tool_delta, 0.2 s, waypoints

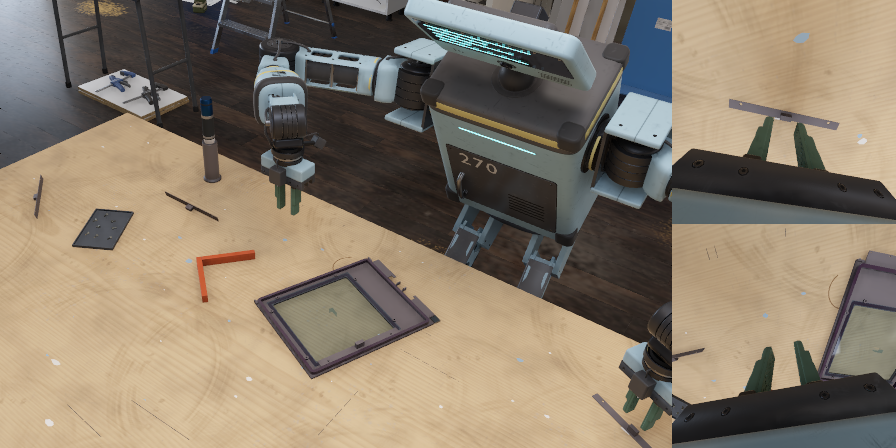R -74 856 1222, 0 100 -1, 81 0 -59, 29. L 563 940 743, 0 100 1, 45 1 -89, 30. Base. Camera 989, 2 59 80, 100 -4 0

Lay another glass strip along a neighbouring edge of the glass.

R500500500 L501502516499501500500 B500500500
